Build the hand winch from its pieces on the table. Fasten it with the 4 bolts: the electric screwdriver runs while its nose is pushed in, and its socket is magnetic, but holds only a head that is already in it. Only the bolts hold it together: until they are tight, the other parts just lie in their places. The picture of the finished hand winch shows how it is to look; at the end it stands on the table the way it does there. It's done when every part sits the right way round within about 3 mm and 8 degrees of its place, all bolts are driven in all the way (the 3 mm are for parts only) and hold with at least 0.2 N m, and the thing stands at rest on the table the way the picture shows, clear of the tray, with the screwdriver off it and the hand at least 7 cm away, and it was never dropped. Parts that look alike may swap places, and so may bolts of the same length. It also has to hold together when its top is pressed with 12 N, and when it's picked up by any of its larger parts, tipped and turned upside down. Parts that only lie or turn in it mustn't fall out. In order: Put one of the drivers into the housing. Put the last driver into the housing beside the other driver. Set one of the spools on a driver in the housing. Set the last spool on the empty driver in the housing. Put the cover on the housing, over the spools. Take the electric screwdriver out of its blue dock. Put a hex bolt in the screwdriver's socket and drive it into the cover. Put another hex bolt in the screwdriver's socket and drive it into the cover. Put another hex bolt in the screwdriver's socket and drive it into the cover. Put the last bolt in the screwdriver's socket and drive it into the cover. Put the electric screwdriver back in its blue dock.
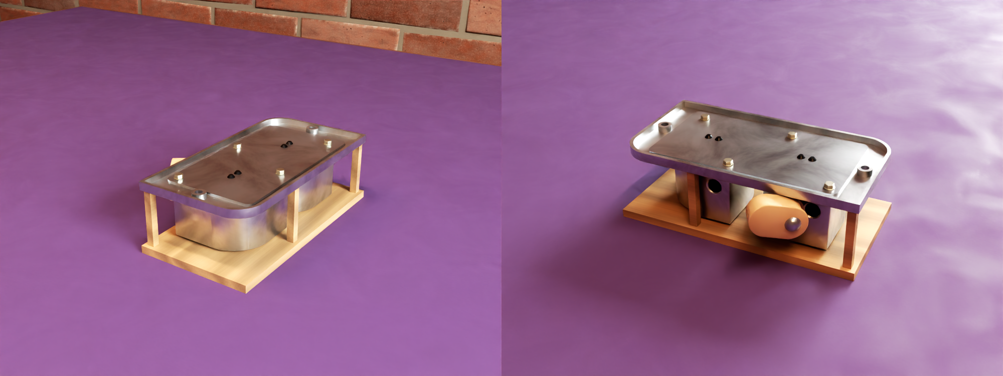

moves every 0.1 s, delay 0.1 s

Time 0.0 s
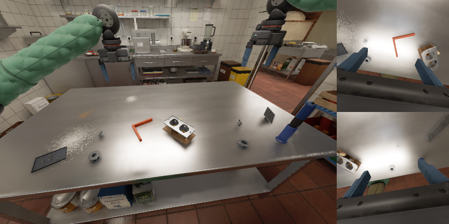C536 R599533385500600500599500512110e664481275 L443548379501600501599499513110e346547319

R499498499 L499499499
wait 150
R499499498
hold
hold
Re498495508
hold
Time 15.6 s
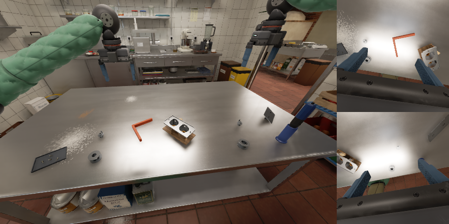C536 R599534385500600500599500512110e664481275 L443548379501600501599499513110e346547319

Re498492508 L499499498
hold
R499498499e499490509 Le500496501
Re500489509
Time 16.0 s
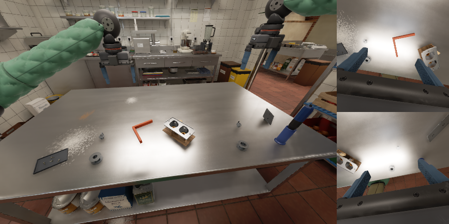C536 R599537385500600500599500512110e664482275 L443552378501600501599499513110e346548319

hold
Re499490509 L499501499e500497500
Re499486510
Re500484510
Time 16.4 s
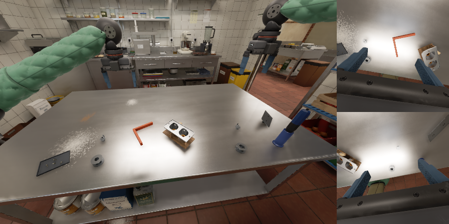C536 R600542385500600499599500512110e665484276 L443558378500600500599500513110e345551318

Re500486510
Re499486510
Re499485510
Re500484511 Le500493500
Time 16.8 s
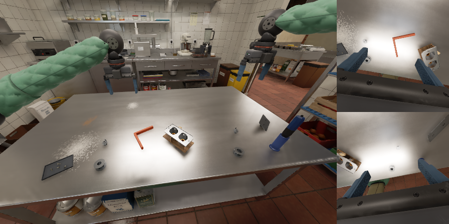C536 R599551385500600500599500512110e667486277 L443566378501600501599499513110e343556317

Re500484511 Le500493500
Re499483511 Le500492499
Re499482512 L500499498e500491499
Re499482512 Le500491499
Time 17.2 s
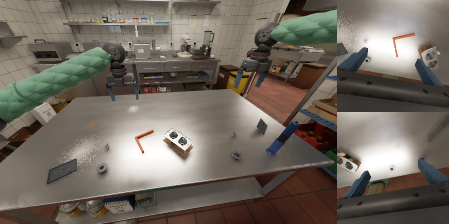C536 R600559385500600499599500512110e668488278 L443574378500600501599499513110e342560315

Re499482512 Le500490499
Re498482513 Le500490499
Re498482513 Le500490499
Re498481513 Le500490499
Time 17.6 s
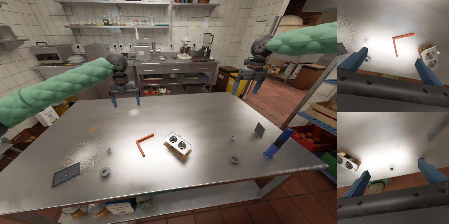C536 R599570385500600499599500512110e669492280 L443586378501600500599499513110e341566314

Re498481514 Le501490499
Re498481514 Le501490499
Re497481514 Le501490499
Re497482514 Le501490499
